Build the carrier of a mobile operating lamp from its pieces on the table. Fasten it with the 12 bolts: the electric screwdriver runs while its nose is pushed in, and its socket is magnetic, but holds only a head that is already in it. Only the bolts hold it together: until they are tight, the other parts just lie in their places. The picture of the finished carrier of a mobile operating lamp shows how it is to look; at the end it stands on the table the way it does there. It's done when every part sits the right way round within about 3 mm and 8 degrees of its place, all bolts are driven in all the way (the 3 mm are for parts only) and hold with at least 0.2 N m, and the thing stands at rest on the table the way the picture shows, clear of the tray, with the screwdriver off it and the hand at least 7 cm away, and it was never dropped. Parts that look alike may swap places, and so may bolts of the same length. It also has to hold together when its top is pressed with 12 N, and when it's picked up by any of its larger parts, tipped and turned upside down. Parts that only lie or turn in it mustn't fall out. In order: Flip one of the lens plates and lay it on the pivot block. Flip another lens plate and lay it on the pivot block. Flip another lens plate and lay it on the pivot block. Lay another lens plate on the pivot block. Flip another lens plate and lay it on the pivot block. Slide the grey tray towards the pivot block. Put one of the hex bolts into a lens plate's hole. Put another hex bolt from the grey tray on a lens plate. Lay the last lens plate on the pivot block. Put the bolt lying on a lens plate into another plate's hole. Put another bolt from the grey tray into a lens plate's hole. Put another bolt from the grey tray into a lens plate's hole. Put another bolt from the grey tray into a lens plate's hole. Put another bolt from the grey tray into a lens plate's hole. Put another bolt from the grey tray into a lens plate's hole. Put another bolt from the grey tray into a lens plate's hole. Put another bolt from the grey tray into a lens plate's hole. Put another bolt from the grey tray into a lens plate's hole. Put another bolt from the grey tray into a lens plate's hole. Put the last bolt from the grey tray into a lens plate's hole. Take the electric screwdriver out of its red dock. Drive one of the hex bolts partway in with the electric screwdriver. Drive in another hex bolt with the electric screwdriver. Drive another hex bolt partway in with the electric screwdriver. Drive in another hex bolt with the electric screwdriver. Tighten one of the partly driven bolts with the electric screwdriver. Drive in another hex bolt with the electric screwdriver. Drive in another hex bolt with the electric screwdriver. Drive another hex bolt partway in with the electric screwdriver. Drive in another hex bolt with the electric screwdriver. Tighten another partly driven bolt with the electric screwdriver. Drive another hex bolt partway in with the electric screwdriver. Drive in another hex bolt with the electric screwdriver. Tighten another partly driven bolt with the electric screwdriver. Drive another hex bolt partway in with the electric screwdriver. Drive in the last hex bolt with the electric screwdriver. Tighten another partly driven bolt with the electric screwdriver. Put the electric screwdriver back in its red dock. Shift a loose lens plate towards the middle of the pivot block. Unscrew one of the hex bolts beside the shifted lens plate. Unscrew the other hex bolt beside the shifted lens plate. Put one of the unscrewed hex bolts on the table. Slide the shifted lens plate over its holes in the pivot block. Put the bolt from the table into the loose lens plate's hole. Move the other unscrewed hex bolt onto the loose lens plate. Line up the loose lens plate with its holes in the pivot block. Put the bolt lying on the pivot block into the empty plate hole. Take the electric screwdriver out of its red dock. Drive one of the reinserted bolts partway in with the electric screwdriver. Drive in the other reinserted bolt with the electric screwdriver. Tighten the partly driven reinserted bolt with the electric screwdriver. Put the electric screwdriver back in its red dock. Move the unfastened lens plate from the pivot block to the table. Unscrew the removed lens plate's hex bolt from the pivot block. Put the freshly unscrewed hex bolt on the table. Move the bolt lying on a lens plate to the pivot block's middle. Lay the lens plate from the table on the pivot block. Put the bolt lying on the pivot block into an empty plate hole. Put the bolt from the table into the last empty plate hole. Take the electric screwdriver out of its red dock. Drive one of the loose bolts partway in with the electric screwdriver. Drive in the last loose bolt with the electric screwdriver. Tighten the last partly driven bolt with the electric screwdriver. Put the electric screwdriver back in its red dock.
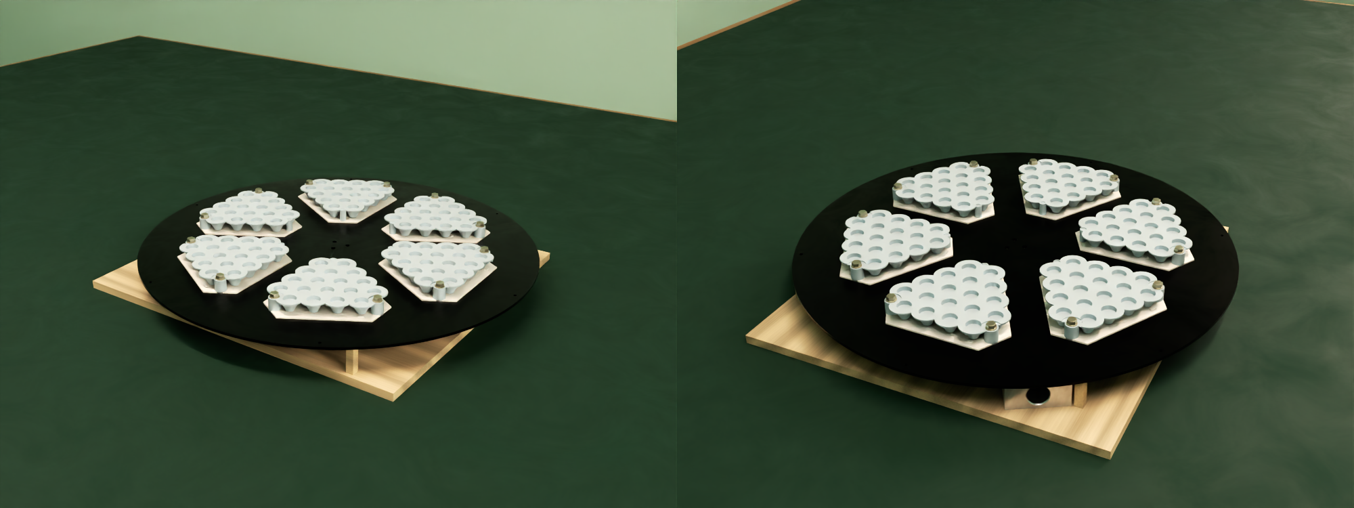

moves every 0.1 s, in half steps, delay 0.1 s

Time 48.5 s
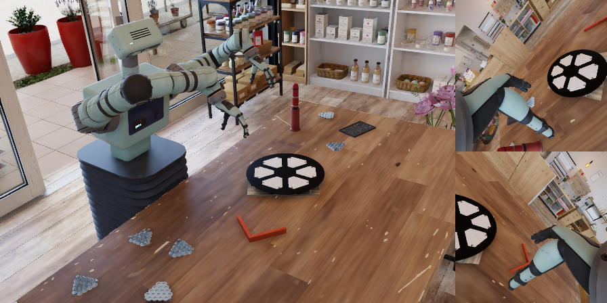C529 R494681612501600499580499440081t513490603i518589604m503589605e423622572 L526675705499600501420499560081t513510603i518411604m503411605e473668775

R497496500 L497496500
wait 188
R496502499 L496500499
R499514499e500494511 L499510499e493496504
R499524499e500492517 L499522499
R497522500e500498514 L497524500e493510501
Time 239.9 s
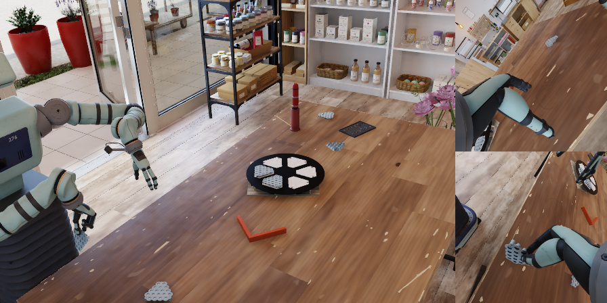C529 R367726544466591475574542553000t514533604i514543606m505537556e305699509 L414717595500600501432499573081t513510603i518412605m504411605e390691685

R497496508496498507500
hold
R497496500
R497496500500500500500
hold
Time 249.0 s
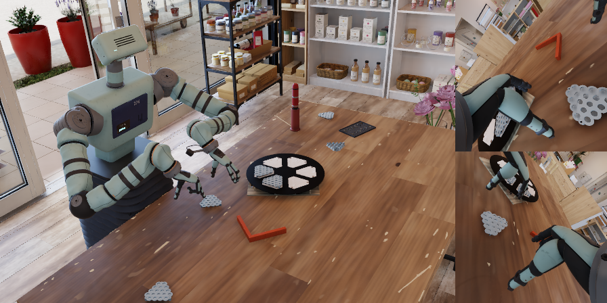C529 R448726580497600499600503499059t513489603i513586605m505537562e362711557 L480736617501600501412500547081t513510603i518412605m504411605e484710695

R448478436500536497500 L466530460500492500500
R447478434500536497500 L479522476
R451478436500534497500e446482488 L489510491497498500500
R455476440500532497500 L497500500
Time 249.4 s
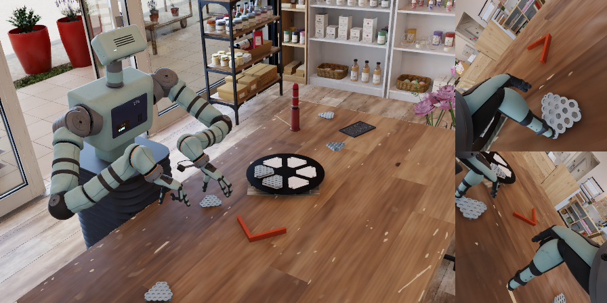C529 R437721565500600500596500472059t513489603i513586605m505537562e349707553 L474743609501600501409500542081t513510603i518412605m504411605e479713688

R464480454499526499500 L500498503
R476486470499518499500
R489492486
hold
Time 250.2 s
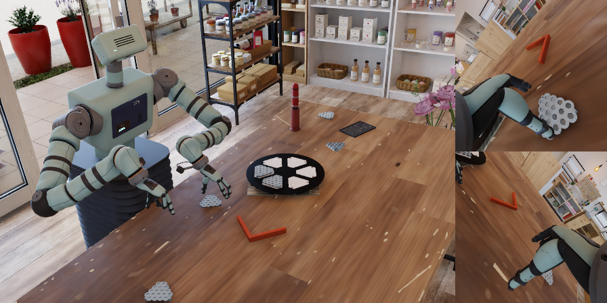C529 R430718555502600500589498455059t513489603i513586605m505537562e342704552 L474743609501600500409501542081t513510603i518412605m504411605e479713688

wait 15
Lt500498500i500501500m500502500
L497498503
L494500503500502500500
L493502501
L490506501500502500500
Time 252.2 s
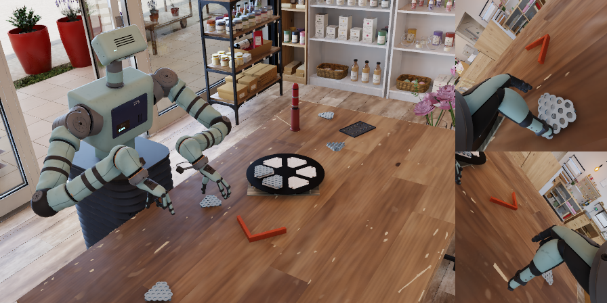C529 R430718555502600500589498455059t513489603i513586605m505537562e342704552 L473744609501600500410501543081t513508603i518417606m504412605e478713688

L489506503500504500500t500500501
L490504501
L490506501500502500500
L490506501500504500500
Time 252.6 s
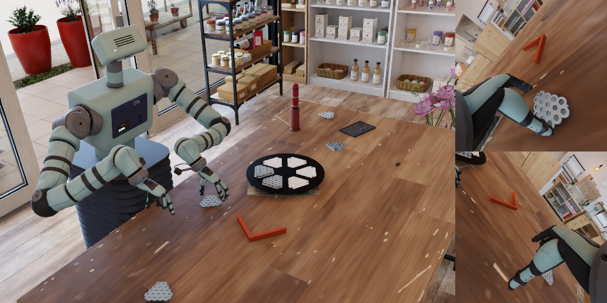C529 R430718555502600500589498455059t513489603i513586605m505537562e342704552 L471746609501600500411501545081t513509604i518417606m504412605e478714687

L490504501
L490502501500502500500
L493504501500502500500
L496506501
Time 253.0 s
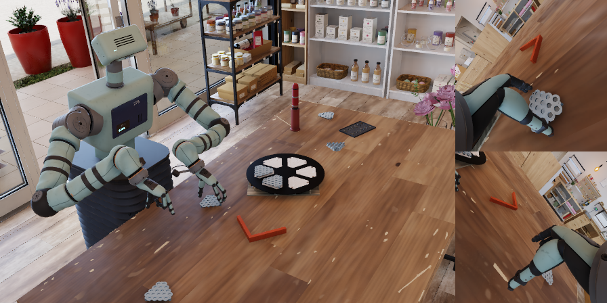C529 R430718555502600500589498455059t513489603i513586605m505537562e342704552 L469747608501600501412501547081t513508604i518417606m504412605e477715687

L497508503
L497508503
L497508503
L500508503i500496499
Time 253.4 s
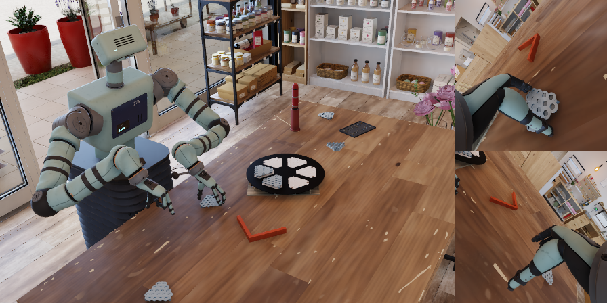C529 R430718555502600500589498455059t513489603i513586605m505537562e342704552 L468750608501600501412501547081t513508604i518416606m504412605e476716687

L500506503
L500506503
L500504503
L500496503
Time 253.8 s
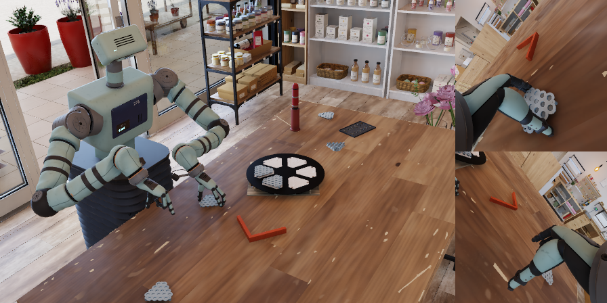C529 R430718555502600499589498455059t513489603i513586605m505537562e342704552 L468751608502600500412501547081t513508604i518413605m504412605e476716688

L500496503m500501501
hold
hold
hold
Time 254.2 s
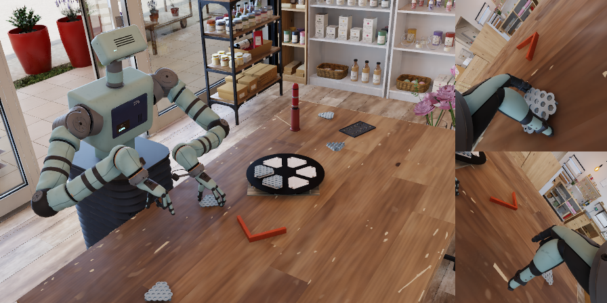C529 R430718555502600500589498455059t513489603i513586605m505537562e342704552 L468751608501600501412501547081t513508604i518413605m504412605e476716688

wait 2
Lt500494501i500504501m500504500
L500502503t500488501i500510501m500510500
Lt500487500i500511500m500512500
Lt500487500i500510499m500512500
Lt500500501i500496499m500512500
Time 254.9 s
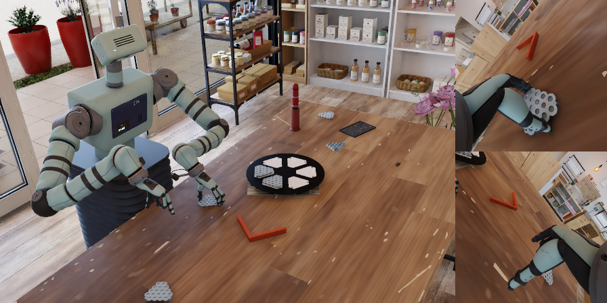C529 R430718555502600499589498455059t513489603i513586605m505537562e342704552 L468751609501600501412501547068t513502604i518421605m504421605e476716688

Lt500496501i500501501m500501500
Lt500493501i500504501
hold
Li500503500
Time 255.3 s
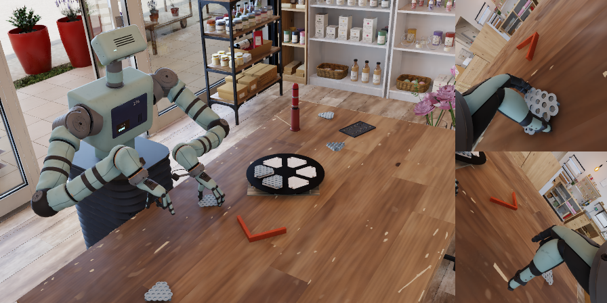C529 R430718555502600500589498455059t513489603i513586605m505537562e342704552 L468751608501600501412501547069t513503604i518422606m504421605e476716688

L500504503
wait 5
Li499501500
L499502501t500494500
L499500501
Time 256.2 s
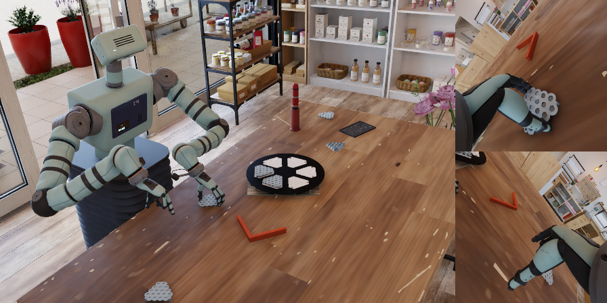C529 R430718555502600500589498455059t513489603i513586605m505537562e342704552 L468751608501600501412500547069t513503604i518421605m503421605e476716688

L500498503
L500490503t501495501
L501480504
L503466506
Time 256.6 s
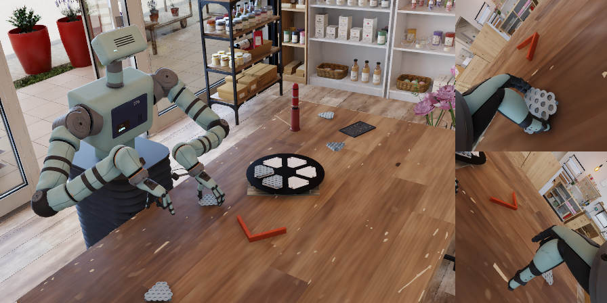C529 R430718555502600500589498455059t513489603i513586605m505537562e342704552 L468749609501600501412501547069t513502604i518420605m503420605e476716688

L506454506t500497501
L525458517500496500500
L551472534500492500500
L570482546500490500500t499496500e535480550
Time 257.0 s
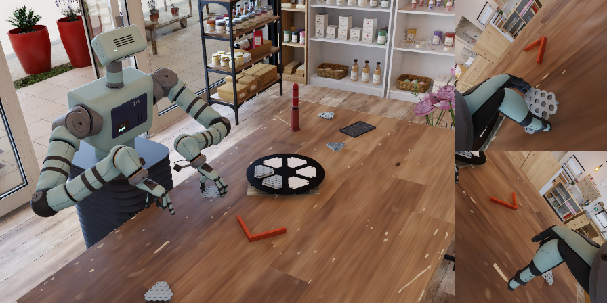C529 R430718555502600500589498455059t513489603i513586605m505537562e342704552 L474741612501600501410501544069t513502605i518420605m503420605e480714691

L581486552500490500500
L586488553500490500500
L586488556501488499500
L584488555501488499500
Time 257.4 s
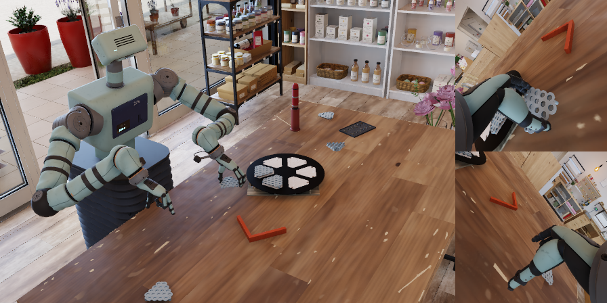C529 R430718555502600500589498455059t513489603i513586605m505537562e342704552 L493739624501600501407501537069t512501604i518420605m503420605e486709705

L587486552500488500500
L587488552500488500500
L586488553500488497500e515472547
L586486553500488497500
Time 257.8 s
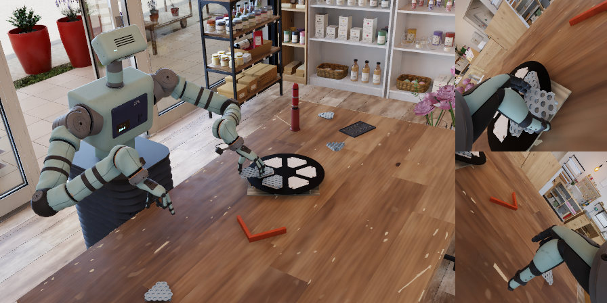C529 R430718555502600500589498455059t513489603i513586605m505537562e342704552 L513737636501600501404501528069t512501604i518420605m503420605e490703717

L583486553500488500500
L580492553500490500500
L579498552500492500500
L580500553501492499500
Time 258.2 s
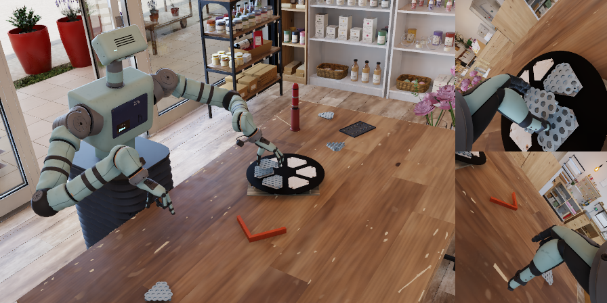C529 R430718555502600499589498455059t513489603i513586605m505537562e342704552 L531736648500600501402500521068t512501604i518420605m503420605e491699726

L583498553500492497500
L583498553499492499500t501497500
L580500550499492499500
L566500542t501497501
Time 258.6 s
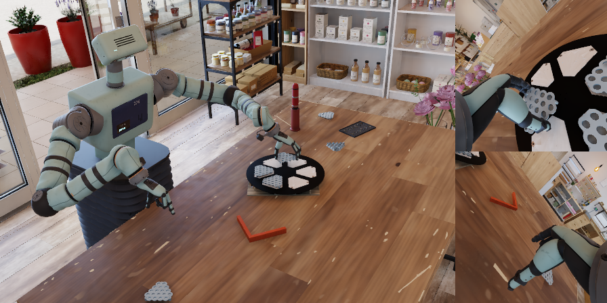C529 R430718555502600499589498455059t513489603i513586605m505537562e342704552 L550736659501600501401500515068t513501604i518420605m503420605e492696730

L546498530501496499500t500497501
L522498517
L506496506
L499496501499500499500
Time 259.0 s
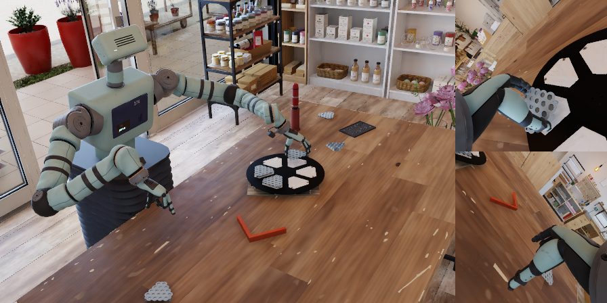C529 R431718555501600499589498455059t513489603i513586605m505537562e342704552 L557737664501600502401500513069t513501605i518420605m503420605e492695730

hold
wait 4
Lt499497500
hold
hold
